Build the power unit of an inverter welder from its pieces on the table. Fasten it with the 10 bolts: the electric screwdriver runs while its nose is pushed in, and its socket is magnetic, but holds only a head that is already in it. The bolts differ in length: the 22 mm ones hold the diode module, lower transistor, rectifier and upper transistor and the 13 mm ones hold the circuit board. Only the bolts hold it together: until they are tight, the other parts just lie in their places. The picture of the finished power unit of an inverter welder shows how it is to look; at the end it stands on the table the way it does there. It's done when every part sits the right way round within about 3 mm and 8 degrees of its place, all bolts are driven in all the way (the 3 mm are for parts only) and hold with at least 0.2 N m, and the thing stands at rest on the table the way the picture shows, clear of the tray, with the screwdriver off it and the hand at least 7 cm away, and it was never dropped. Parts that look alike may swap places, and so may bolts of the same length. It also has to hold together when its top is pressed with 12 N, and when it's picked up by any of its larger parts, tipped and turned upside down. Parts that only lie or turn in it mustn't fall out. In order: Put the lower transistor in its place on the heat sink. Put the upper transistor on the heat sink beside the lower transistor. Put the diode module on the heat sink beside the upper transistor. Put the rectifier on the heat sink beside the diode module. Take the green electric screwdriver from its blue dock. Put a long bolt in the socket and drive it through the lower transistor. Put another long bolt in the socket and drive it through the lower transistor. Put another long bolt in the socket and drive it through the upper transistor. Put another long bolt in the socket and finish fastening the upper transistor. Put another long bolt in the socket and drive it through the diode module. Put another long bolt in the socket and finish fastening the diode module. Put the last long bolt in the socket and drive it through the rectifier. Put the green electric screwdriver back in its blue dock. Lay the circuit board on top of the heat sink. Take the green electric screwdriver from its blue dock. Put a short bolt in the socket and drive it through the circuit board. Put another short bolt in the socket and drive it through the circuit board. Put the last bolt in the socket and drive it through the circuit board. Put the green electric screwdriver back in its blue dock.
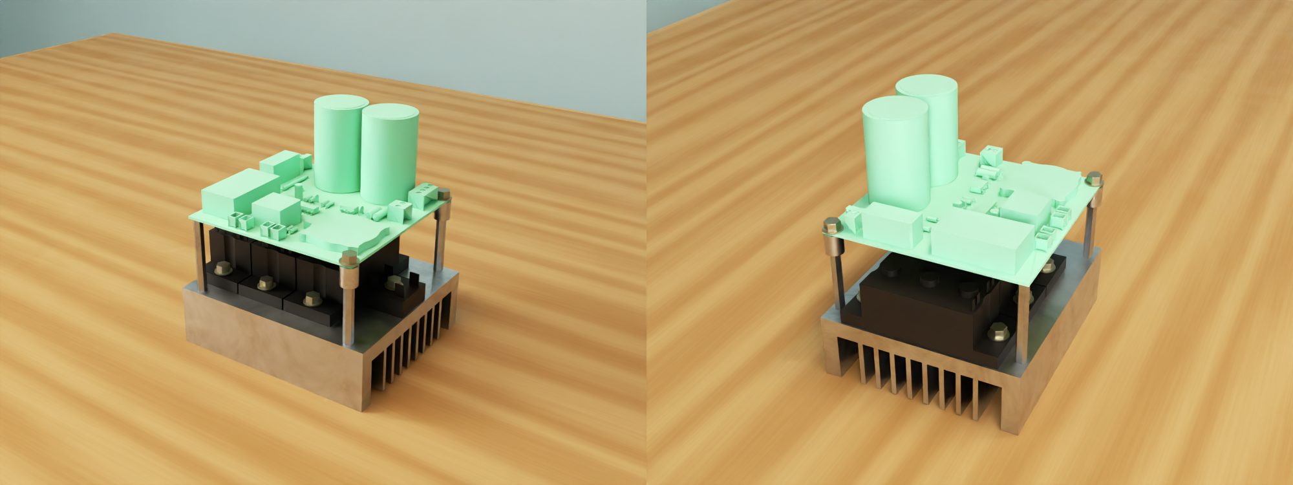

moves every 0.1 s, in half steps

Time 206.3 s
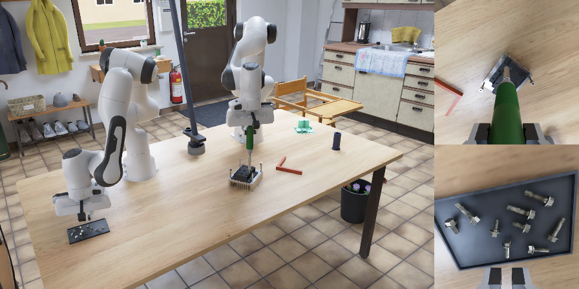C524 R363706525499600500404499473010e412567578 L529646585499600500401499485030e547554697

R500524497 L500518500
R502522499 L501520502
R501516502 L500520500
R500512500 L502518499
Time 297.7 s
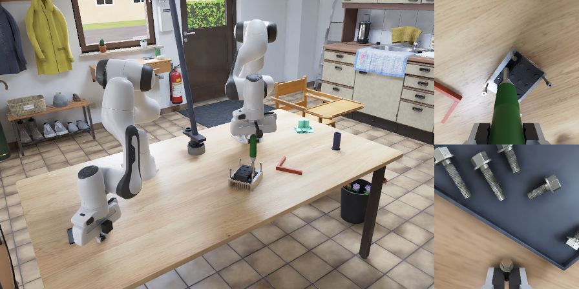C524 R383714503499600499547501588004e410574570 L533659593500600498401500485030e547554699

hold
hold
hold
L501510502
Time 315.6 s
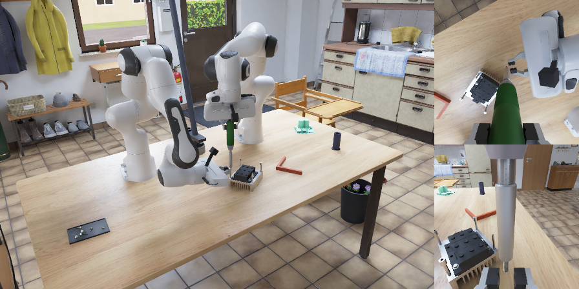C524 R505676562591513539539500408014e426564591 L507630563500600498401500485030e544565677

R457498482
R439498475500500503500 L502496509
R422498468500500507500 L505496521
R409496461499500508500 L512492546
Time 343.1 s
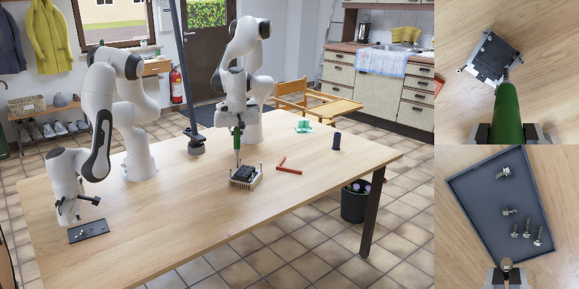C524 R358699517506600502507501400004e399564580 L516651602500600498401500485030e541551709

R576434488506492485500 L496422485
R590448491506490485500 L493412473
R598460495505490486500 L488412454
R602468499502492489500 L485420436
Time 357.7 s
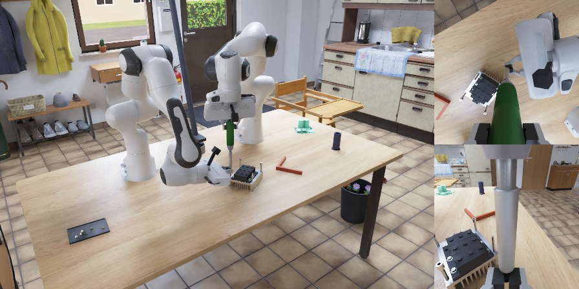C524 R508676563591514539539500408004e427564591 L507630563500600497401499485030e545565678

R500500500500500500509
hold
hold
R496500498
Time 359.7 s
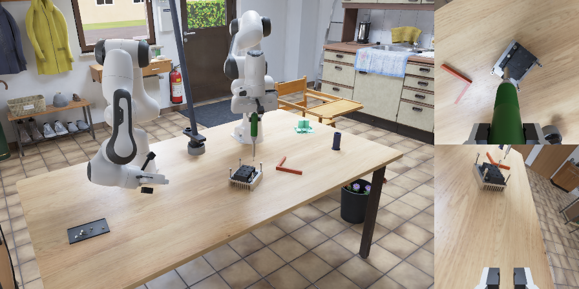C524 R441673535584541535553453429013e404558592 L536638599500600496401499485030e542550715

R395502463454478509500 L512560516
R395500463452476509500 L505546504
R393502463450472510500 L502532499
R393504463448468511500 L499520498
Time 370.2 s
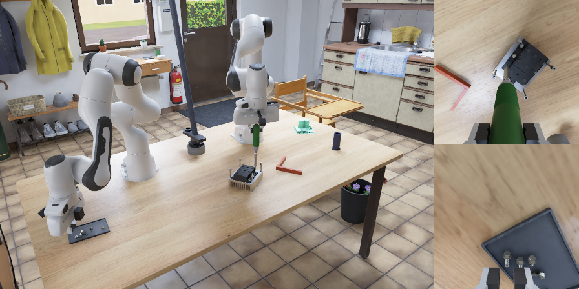C524 R356704507499600499509501600013e397569574 L537650601500600497401500485030e543550711

R507520502500502500500 L499510498
R506524501 L500510500
R502524499 L500508500
R499518498 L500506500
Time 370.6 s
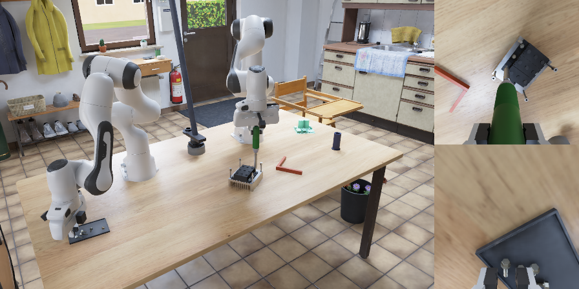C524 R357709507499600500510500600017e397572571 L537653601500600497401500485030e544551710

R500512500 L500502500
R500508500500500500503 L500502500
R500508500 L500504500
R500508500 L500504500
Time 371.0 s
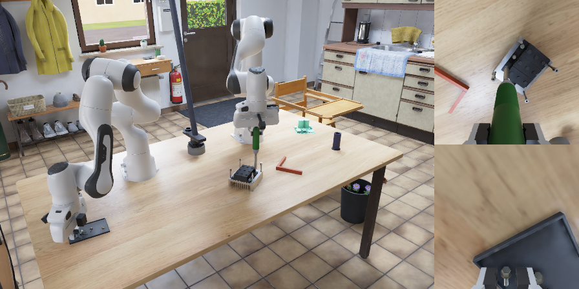C524 R357711507499600500509500600020e397573569 L537654601500600497401500485030e544551709

R500506500500500500495 L500502500
R500504500 L500502500
L500504500
L500504500
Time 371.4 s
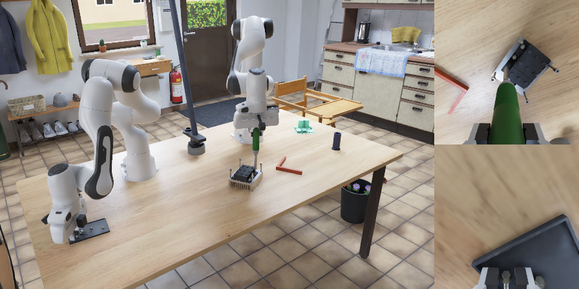C524 R357712507499600500509500600015e396574569 L537655601500600497401500485030e544551709

L500502500
L500500500
R500500500500500500495
hold
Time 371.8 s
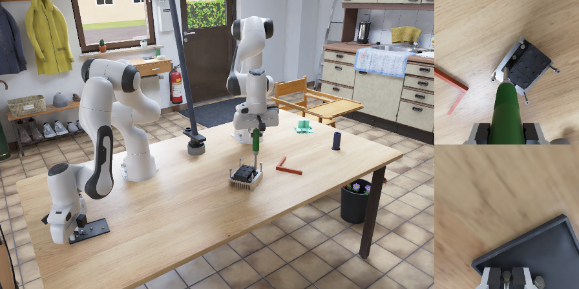C524 R357712507499600500509500600011e396574569 L537655601500600497401500485030e544551708

R500500500500500500497
hold
R500500500500500500497
R500492500
R502484499
R507478490
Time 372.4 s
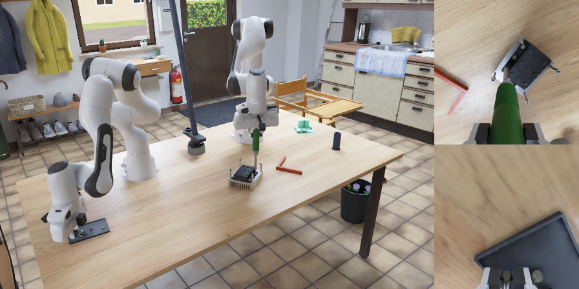C524 R357710507499600500509500600011e397573570 L537655601500600497401500485030e544551708

R514482475
R519488459
R523498453e521516485
R522504459
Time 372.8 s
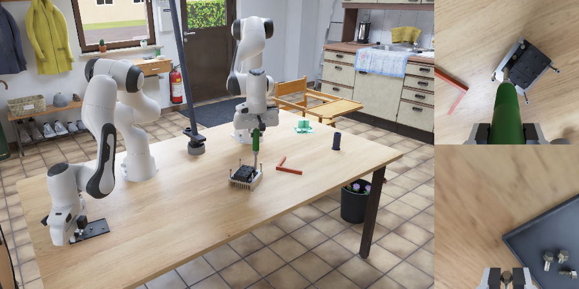C524 R361708498499600500509500600011e400574569 L537655601500600497401500485030e544551708

R514510472
R504516485
R501520494
R499516498
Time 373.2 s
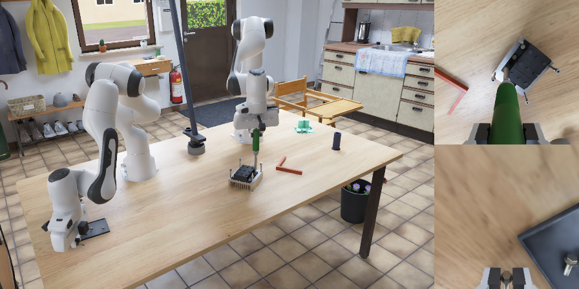C524 R362712495499600500510500600011e401577566 L537655601500600497401500485030e544551709

R500510500
R500506500
hold
R500502500
R500502500500500500504
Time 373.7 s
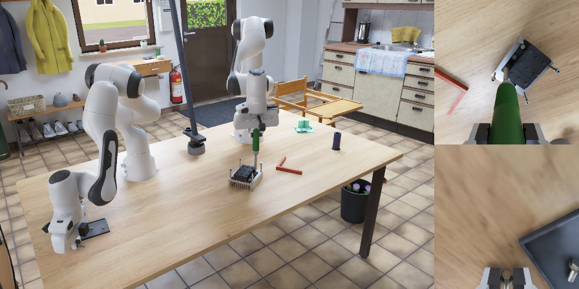C524 R362713495499600500509500600011e400578565 L537655601500600497401500485030e544551708

hold
hold
R500500500
hold
R500490500
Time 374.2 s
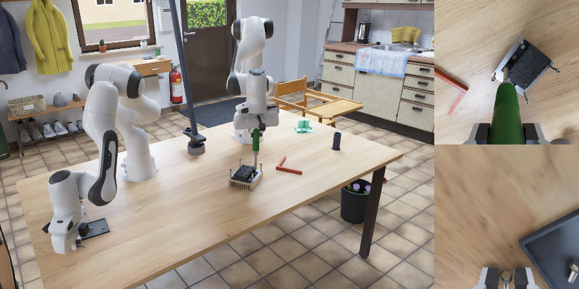C524 R362713495499600500509500600015e400578565 L537655601500600497401500485030e544551708

R503480500
R510470497
R520470497500500500495
R523474498
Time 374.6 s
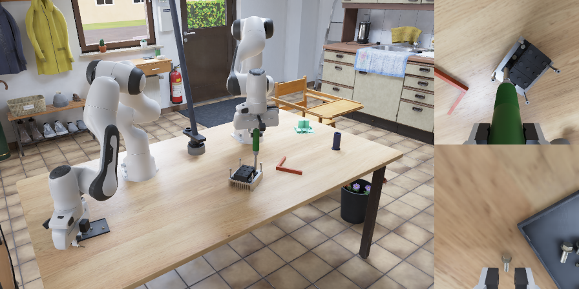C524 R365708495499600499510501600015e402575568 L537655601500600497401500485030e544551708

R520486500
R513494500
hold
R502500499
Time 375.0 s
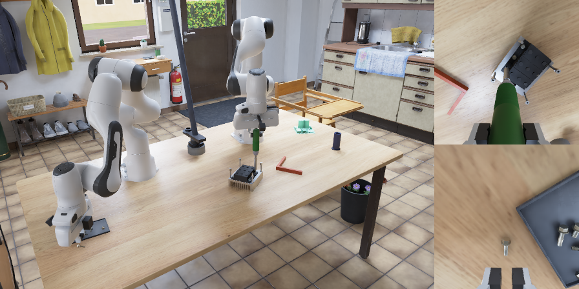C524 R368706495499600499510501600010e403573570 L537655601500600497401500485030e544551708

hold
hold
hold
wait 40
R500508500500502500500 L500500500
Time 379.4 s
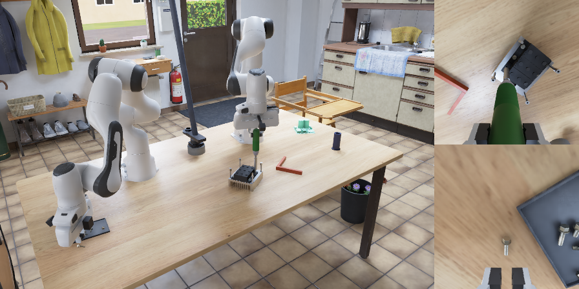C524 R368706495499600499510501600010e403573569 L537655601500600497401500485030e544551708

R499518498500504500500 L500502500
R499524498 L500504500
R499522498 L500504500
R500518500 L500504500
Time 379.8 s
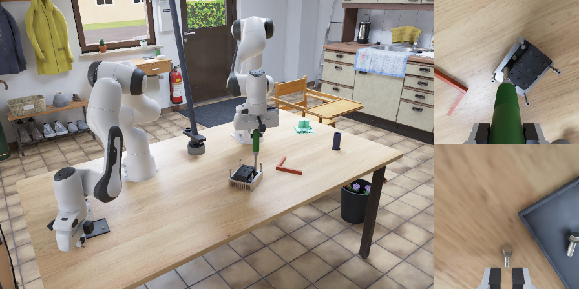C524 R368710495499600500511500599010e403576567 L537656601500600497401500485030e544551708

R500514500 L500506500
R499510498 L502508499
R500512500 L502510499
R502510499 L500508500
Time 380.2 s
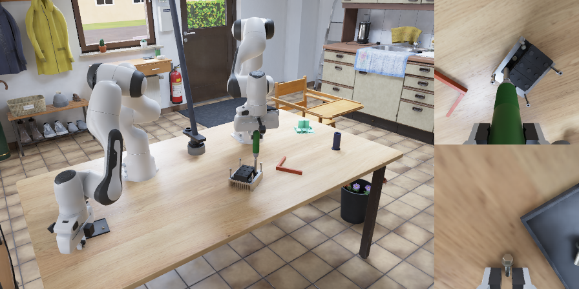C524 R368713495499600500511500599010e402578565 L538658600500600498401500485030e545551707

R500508500 L500510500
L500510500
R498504501 L500510500
hold
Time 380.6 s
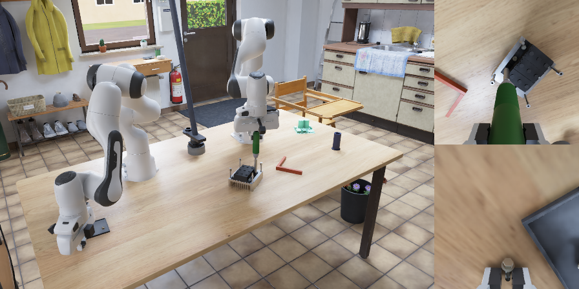C524 R368714495499600499511501599010e402579565 L538659600500600498401500485030e545552706

hold
hold
R500500500500500500497
L500508500
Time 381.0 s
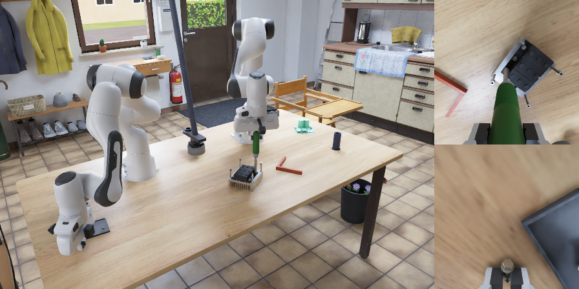C524 R367714495499600500511501599007e402579565 L537659600500600498401500485030e545552706

hold
R500500500500500500497
hold
hold
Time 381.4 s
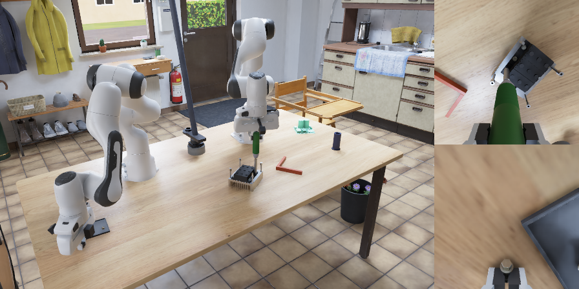C524 R367714495499600500511501599003e402579565 L537659600500600498401500485030e545552706

L501508502
hold
R500500500500500500505 L500508503
hold
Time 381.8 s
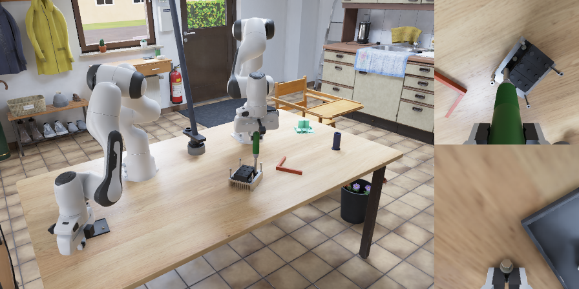C524 R367714495499600499511501599004e402579565 L537659601500600497401500485030e545552706

hold
L500508500
hold
L501508502
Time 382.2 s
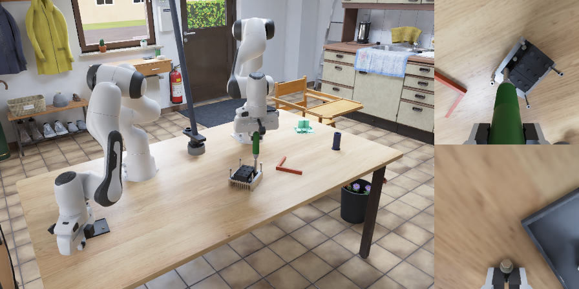C524 R367714495499600499511501599004e402579565 L537659600500600498401500485030e545552706

hold
L501510502
hold
hold
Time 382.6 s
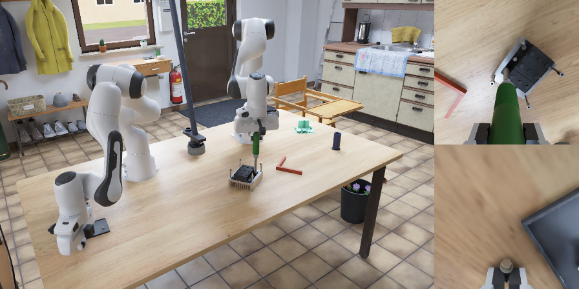C524 R367714495499600499511501599004e402579565 L538660601500600498401500485030e545552706

hold
L498508501
hold
hold
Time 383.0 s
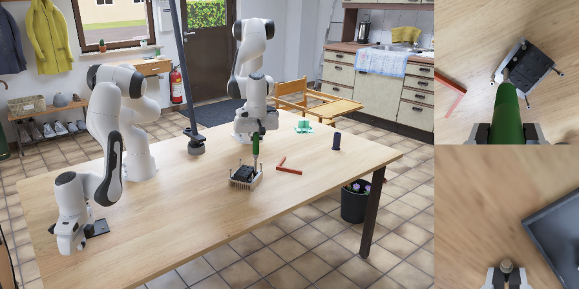C524 R367714495499600499511501599004e402579565 L537660600500600498401500485030e545552706

hold
L500510503
hold
hold
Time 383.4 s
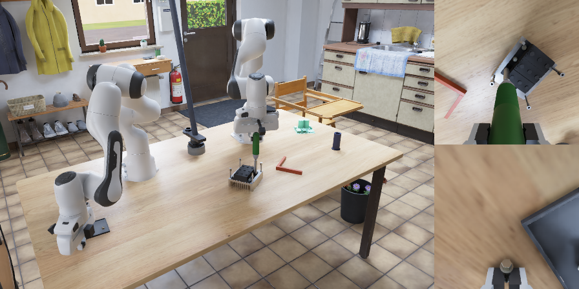C524 R367714495499600499511501599004e402579565 L537660601500600497401500485030e545552706

L500508500
L501508502
L501508502
L501510502
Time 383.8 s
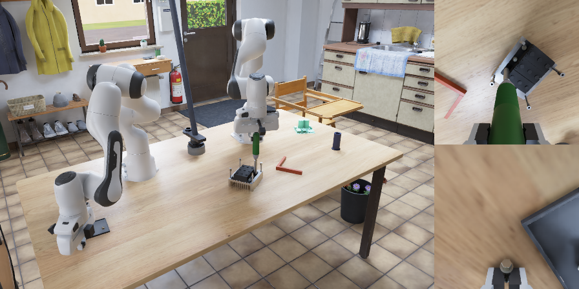C524 R367714495499600499511501599004e402579565 L537660601500600497401500485030e545552706

hold
L500508500
hold
hold
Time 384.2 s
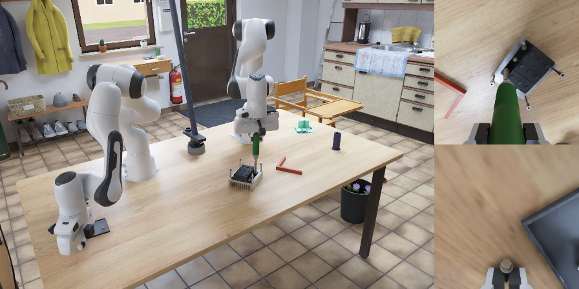C524 R367714495499600499511501599004e402579565 L537660600500600498401500485030e545552705

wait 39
R500494500 L501506502
R500482500 L501500502
R501466502500504500500 L500488503
R504452502502510496500 L500476503
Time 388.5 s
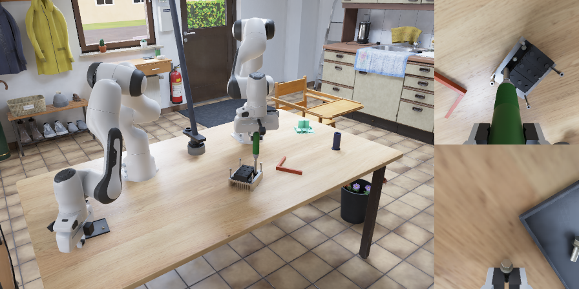C524 R367712495499600499512501599004e402576567 L538659600500600497401500485030e545552706

R515440506506522488500 L500462503
R535428517513538480500e505456546 L497446500
R557428530518552477500 L494434495
R580436540524560472500 L489422486
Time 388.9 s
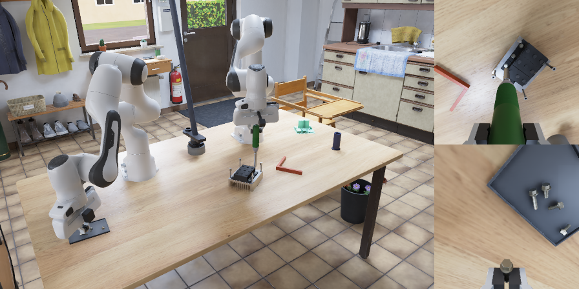C524 R375696498513599505538490592004e403567576 L537649600500600497401500485030e543550712

R592450547529562471500 L483416473
R596458549533560473500 L471418461
R597464547537556475500 L459424451
R599470546538554477500 L450434443
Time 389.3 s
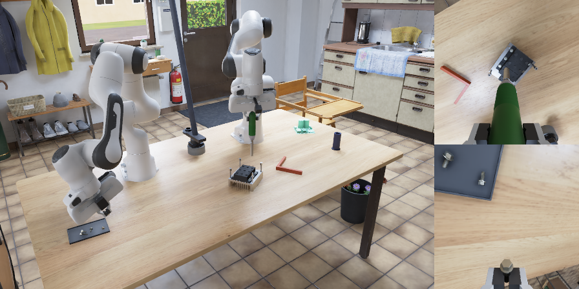C524 R395687508536592515570462560004e402560586 L531631593500600497401500485030e543551710

R599476546540552480500 L446444433
R599480546543548481500 L442454428
R599484546544546482500 L438466424
R599486546544542482500 L436478418
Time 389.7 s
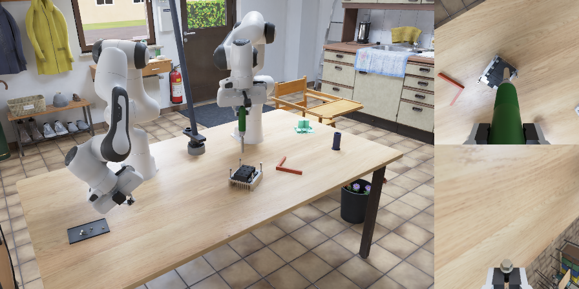C524 R413683517553581523579442522004e403558591 L520622580501600498401500485030e545555695

R600488548545538484500 L440496422
R597490547546536485500 L451516434
R599492549546534488500 L465530453
R599494549547532490500 L482538476
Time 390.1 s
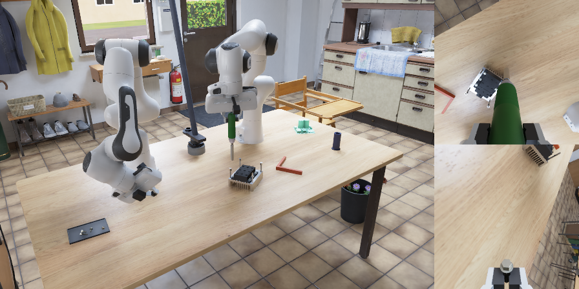C524 R437680529571564530571435472004e405557593 L508624564500600498401500485030e545564679

R597496547549528489500 L494534492
R598496545547526490500 L500528500
R599496546548524491500 L500516503
R602496547547520493500
